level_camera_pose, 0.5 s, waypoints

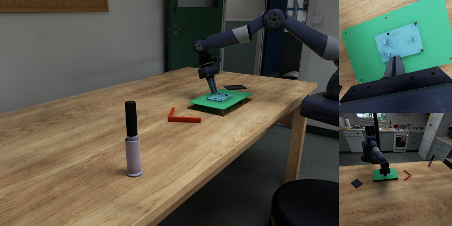R 213 358 1366, 29 93 -22, -61 0 -79, 6. Base. Camera 417, 0 33 95, 100 1 0
R553590592529593478439500421006 B500500500

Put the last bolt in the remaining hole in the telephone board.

R553591592528593478439500421004
